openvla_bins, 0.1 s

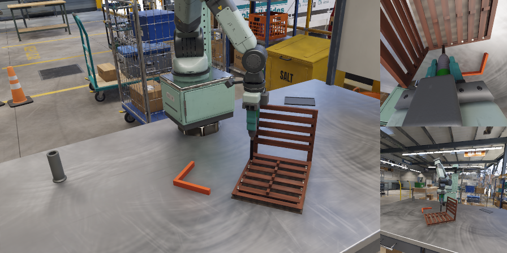R 209 -8 1085, 6 89 44, -41 43 -81, 30. Camera 656, -6 -89 -44

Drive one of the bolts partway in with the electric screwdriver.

128 128 130 128 128 128 0
